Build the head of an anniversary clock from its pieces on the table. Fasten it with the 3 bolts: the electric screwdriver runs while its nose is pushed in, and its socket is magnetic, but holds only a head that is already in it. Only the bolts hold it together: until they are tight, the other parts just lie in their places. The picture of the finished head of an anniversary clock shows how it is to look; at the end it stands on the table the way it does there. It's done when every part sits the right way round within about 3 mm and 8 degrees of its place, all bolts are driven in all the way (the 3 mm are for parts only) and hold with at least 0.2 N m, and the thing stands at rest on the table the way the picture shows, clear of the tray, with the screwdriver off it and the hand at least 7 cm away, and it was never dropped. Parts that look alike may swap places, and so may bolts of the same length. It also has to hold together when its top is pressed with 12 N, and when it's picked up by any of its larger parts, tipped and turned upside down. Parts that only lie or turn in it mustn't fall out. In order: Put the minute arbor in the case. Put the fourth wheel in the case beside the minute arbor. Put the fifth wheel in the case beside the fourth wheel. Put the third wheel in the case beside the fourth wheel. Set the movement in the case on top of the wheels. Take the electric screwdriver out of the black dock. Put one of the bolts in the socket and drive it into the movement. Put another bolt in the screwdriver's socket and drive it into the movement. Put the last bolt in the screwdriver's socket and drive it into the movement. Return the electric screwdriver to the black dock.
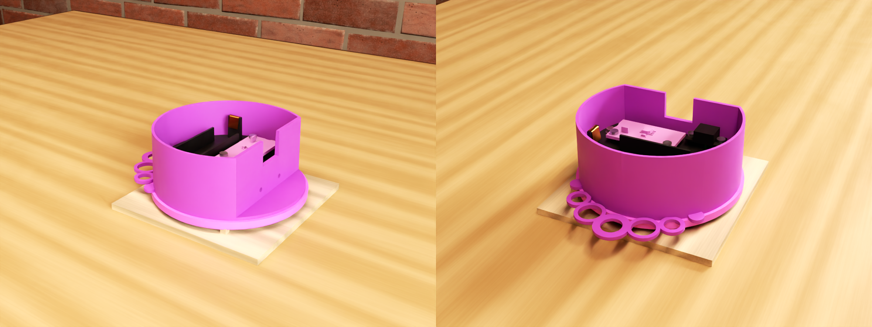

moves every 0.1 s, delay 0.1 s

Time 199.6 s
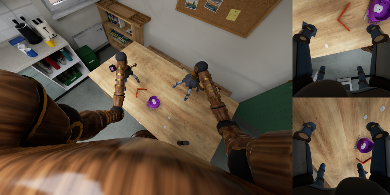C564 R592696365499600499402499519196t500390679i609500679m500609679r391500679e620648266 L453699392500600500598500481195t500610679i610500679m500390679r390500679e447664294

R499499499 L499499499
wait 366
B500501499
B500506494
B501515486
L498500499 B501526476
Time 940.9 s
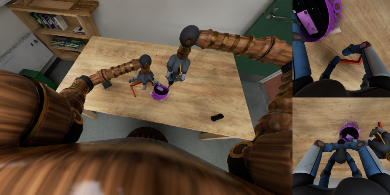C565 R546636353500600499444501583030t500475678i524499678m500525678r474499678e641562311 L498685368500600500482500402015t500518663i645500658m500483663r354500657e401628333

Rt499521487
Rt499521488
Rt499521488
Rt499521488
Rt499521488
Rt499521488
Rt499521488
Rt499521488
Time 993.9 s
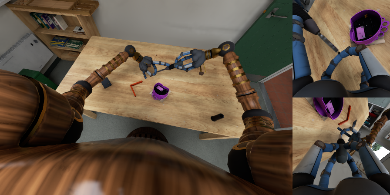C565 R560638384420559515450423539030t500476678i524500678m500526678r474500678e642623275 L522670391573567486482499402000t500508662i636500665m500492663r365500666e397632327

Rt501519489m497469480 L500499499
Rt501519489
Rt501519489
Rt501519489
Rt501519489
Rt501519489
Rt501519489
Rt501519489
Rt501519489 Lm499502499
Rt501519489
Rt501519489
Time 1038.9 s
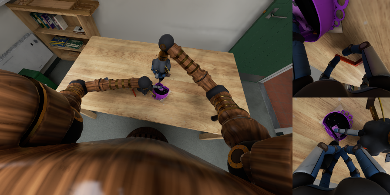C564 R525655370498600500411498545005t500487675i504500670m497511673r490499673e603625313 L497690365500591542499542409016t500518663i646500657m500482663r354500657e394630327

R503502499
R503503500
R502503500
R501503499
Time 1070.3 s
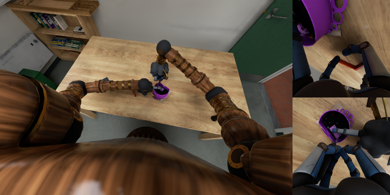C564 R523663370498600500411498545005t500487675i504500670m497512673r490499673e603627312 L497695365502590543500543410016t500518663i647500656m500482663r354500657e393630326

hold
Li494502506
Li493502506
hold
Li492502507
Li494503505
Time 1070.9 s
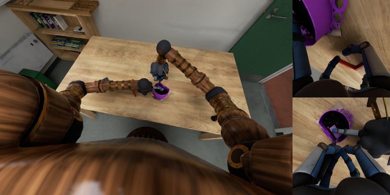C564 R523663370498600500411498545005t500487675i504500670m497512673r490499673e603627312 L498695365503590543500543410016t500518663i645500658m500482663r354500657e393630326

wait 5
Li494502504
Li494502504
Li495502503
Li497502502
Li498502501
Li499502499
Li500502498
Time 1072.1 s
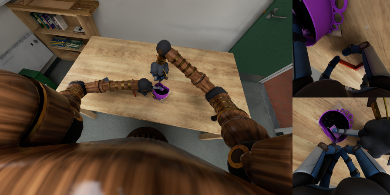C564 R523663370498600500411498545005t500487675i504500670m497512673r490499673e603627312 L498695365503590543500543410016t500518663i645500658m500482663r354500657e393630326

Li501502497
Li497502500
Li496503502
Li497503501
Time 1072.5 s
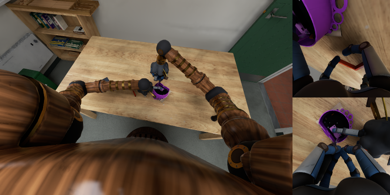C564 R523663370498600500411498545005t500487675i504500670m497512673r490499673e603627312 L498695365502590543500543410016t500518663i645500657m500482663r354500657e393631326

Li499503500
hold
hold
Li499503501
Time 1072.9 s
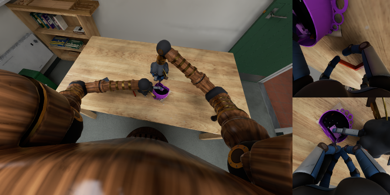C564 R523663370498600500411498545005t500487675i504500670m497512673r490499673e603627312 L498695365502590543500543409016t500518663i645500657m500482663r354500657e393631326

hold
Li498503502
Li496503504
Li494503505
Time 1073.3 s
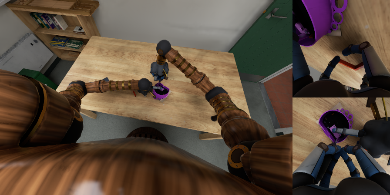C564 R523663370498600500411498545005t500487675i504500670m497512673r490499673e603627312 L497695365502590543500543410016t500518663i647500656m500482663r354500657e393630326

hold
Li497503503
Li497503503
Li496503504
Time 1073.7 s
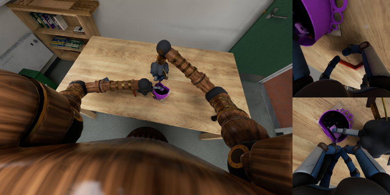C564 R523663370498600500411498545005t500487675i504500670m497512673r490499673e603627312 L497695365502590543500543410016t500518663i648500655m500482663r354500657e393630326

Li496503504
hold
Li495503505
Li494503506
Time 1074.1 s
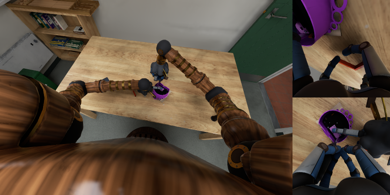C564 R523663370498600500411498545005t500487675i504500670m497512673r490499673e603627312 L497695365502590543500543410016t500518663i649500655m500482663r354500657e393630326

Li493502506
Li493502507
Li492502507
Li492503507
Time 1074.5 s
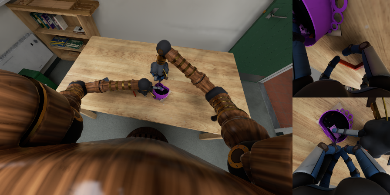C564 R523663370498600500411498545005t500487675i504500670m497512673r490499673e603627312 L497695365502590543500543410016t500518663i647500656m500482663r354500657e393630326

Li493503506
Li495503505
hold
Li495503504
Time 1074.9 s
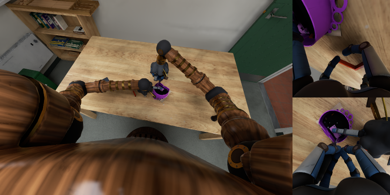C564 R523663370498600500411498545005t500487675i504500670m497512673r490499673e603627312 L497695365502590543500543410016t500518663i647500656m500482663r354500657e393630326

hold
Li495503505
hold
Li496502503
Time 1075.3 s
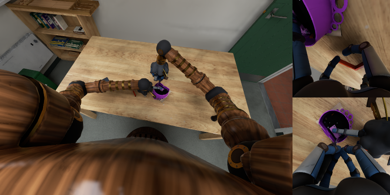C564 R523663370498600500411498545005t500487675i504500670m497512673r490499673e603627312 L497695365502590543500543410016t500518663i647500656m500482663r354500657e393630326

Li496502503
Li493502505
Li491503507
Li492503507
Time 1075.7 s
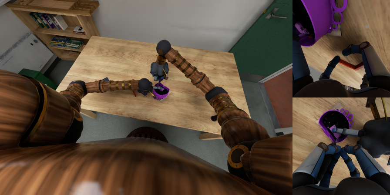C564 R523663370498600500411498545005t500487675i504500670m497512673r490499673e603627312 L497695365502590543500543410016t500518663i648500655m500482663r354500657e393630326

Li494503505
hold
Li493503506
Li494503506
hold
Li490503508
Li489503509
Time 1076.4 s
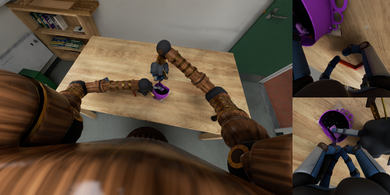C564 R523663370498600500411498545005t500487675i504500670m497512673r490499673e603627312 L497695365502590543500543410016t500518663i648500655m500482663r354500657e393630326

Li489503509
Li489503509
Li489503510
Li488503510
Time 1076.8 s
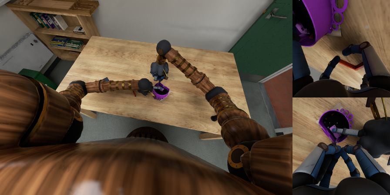C564 R523663370498600500411498545005t500487675i504500670m497512673r490499673e603627312 L497695365502590543500543409016t500518663i647500656m500482663r354500657e393631326

hold
Li489503509
Li489503509
hold
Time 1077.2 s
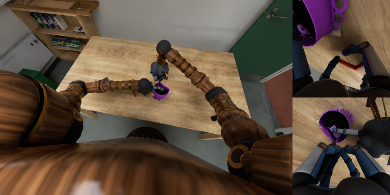C564 R523663370498600500411498545005t500487675i504500670m497512673r490499673e603627312 L498695365502590543500543410016t500518663i647500657m500482663r354500657e393631326

hold
Li488503510
hold
hold
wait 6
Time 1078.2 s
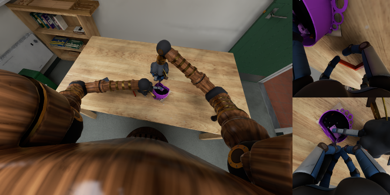C564 R523663370498600500411498545005t500487675i504500670m497512673r490499673e603627312 L498695365502590543500543410016t500518663i646500657m500482663r354500657e393630326

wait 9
Li487503509
hold
hold
Li486503510
hold
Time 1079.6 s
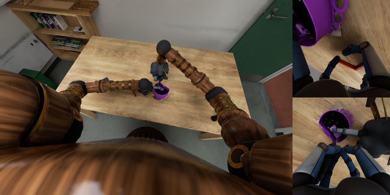C564 R523663370498600500411498545005t500487675i504500670m497512673r490499673e603627312 L498695365502590543500543409016t500518663i646500657m500482663r354500657e393631326

Li487503510
Li485503512
hold
Li486503511
Li486503511
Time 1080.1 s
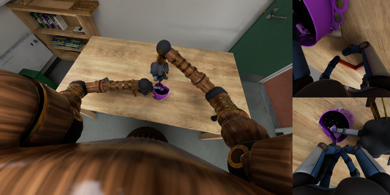C564 R523663370498600500411498545005t500487675i504500670m497512673r490499673e603627312 L498695365502590543500543409016t500518663i646500657m500482663r354500657e393631326

hold
Li485503512
Li486503512
Li486503511
Li487503510
Li489503509
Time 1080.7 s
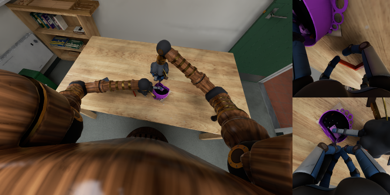C564 R523663370498600500411498545005t500487675i504500670m497512673r490499673e603627312 L498695365503590543500543410016t500518663i644500659m500482663r354500657e393630326

Li490503508
hold
hold
Li491503507
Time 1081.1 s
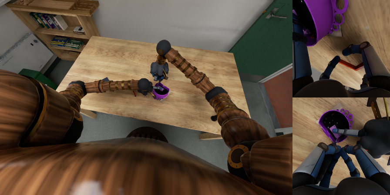C564 R523663371498600500411498545005t500487675i504500670m497512673r490499673e603627312 L498695365503590543500543410016t500518663i643500660m500482663r354500657e392630325

hold
Li492503506
hold
Li492503505
Li493503505
Li494503504
Li495503503
Li496503502
R500498499t500503496i499500498m503493494r506501494e503495503 Li498503501
R499497499t500484501i526500507m503520503r479501503e505491505 Li499503500
R499494499t500462505i545500509m502541506r465501506e506488506 Li500503499
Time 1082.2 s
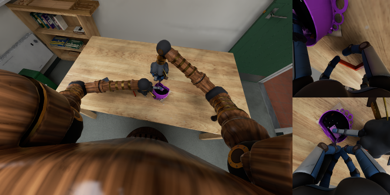C564 R523662370498600500411498545008t500485675i505499670m498512673r489499673e604625313 L498695365503590543500543410016t500518663i645500659m500482663r354500657e392630326

R500491499t500467504i539501508m501536506r459501507e506487507 Li501503498
R502488499t500476501i530500503m500527503r471501503e507486507 Li502503497
R503486500t500490500e507484507 Li503502496
R503485500e510480509 Li503502495
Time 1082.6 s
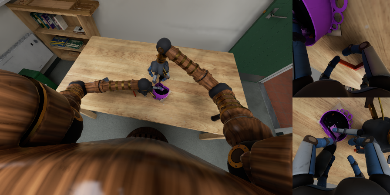C564 R523659370498600501411498545080t500450679i547500679m500550679r451500679e606620315 L497695365503590543500543410016t500518663i646500657m500482663r354500657e393630326

R503485500t500498500i503500500e512476510 Li504502495
R504486501e510478509 Li503502495
R504487501e508481507 Li504502494
R503490500e507484505 Li505502494
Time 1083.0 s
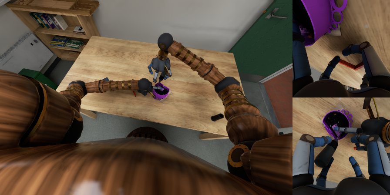C564 R525652371499600501411498546092t500445679i555500679m500556679r445500679e611609319 L497695365502590543500543410016t500518663i649500655m500482663r354500657e393630326

R504492500e507486504 Li505502493
R507495501e508487502 Li506502492
R509497501e510487501 Li506502492
R511498503e513483500 Li506502492
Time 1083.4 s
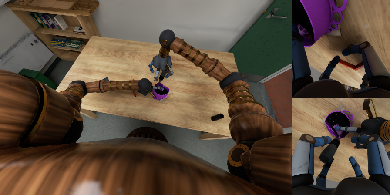C565 R526650371498600500411498545092t500444679i555500679m500556679r445500679e614605320 L497695365501591543500543409016t500518663i651500652m500482663r354500657e393630326

R513499503e515480500 Li505502493
R514499503e514481500
R513499503e512486499 Li504501494
R508499502 Li503501495
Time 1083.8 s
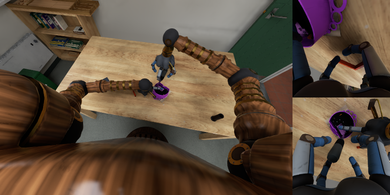C565 R532649373499600500411499546092t500444679i555500679m500556679r445500679e621595320 L497695365500591542500542409016t500518663i653501650m500482663r354500657e394631326

Li503501495
Li503500495
Rt500502500i498500500m500498500r502500500 Li503500495
Rt500508500i492500500m500492500r507500500 Li503500495
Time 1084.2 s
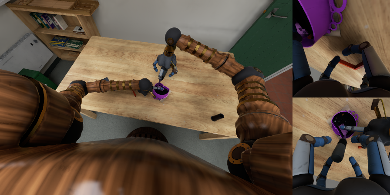C565 R533649374498600500411498545092t500445679i555500679m500556679r445500679e622595320 L497695365500591542499542409016t500518663i653501650m500482663r354500657e394630326

Rt500512500i488500500m500488500r511500500 Li503500495
Rt500512500i488500500m500488500r511500500 Li502501496
Rt500502499i497500499m500497499r502500499 Li502501496
Rt500508497i487500496m500487496r512500496 Li502501496
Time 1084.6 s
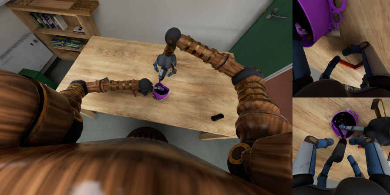C565 R533649374498600500411498545067t500457679i544500679m500544679r456500679e622595320 L497695365500591542499542409016t500518663i653500650m500482663r354500657e394630326

Rt500516494i476500491m500476491r523500492
Rt500522491i469500486m500469486r531500487
Rt500516494i478500490m500478490r522500490 Li502500496
Rt500489505i516500507m500518508r487499506 Li502500496
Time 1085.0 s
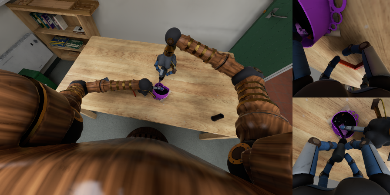C565 R533649374498600500411498545032t500471673i524500671m500523671r473501673e622595320 L497695365500591542499542409016t500518663i653500650m500482663r354500657e394630326

Rt500486507i520500509m500522510r484499508 Li502500496
Rt500485506i522500508m500524509r482498507 Li502501496
Rt500496501i507500502m500507502r494499502 Li502501496
Rt500502499i499500499m500498499r501500499 Li502501496
